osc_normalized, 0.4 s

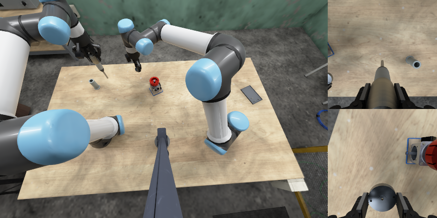R 502 143 179, 0 0 -100, -91 -42 0, 44. L 438 352 333, 0 0 -100, 0 100 0, 37. Camera -103 -4 839, 38 -2 -92, -6 -100 0

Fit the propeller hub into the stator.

[-0.277, -0.367, 0.004, -0.003, -0.002, 0.883, 0.11, 0.000, 0.000, 0.000, 0.000, 0.000, 0.000, 0.35]
